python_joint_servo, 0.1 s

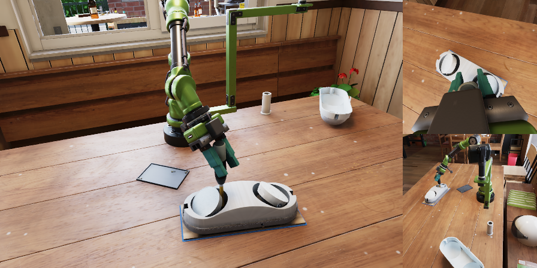R joints 4 14 -9 115 45 40 -94, 467 -2 165, 52 33 -79, 50 -87 -4, 35. Camera 967 -203 556, -84 24 -49, 30 95 -5
arm.servo_j([0.064, 0.249, -0.161, 2.004, 0.780, 0.703, -1.640])
arm.gripper.move(0.035)

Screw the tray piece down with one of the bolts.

arm.servo_j([0.067, 0.257, -0.158, 2.006, 0.790, 0.699, -1.651])
arm.gripper.move(0.000)
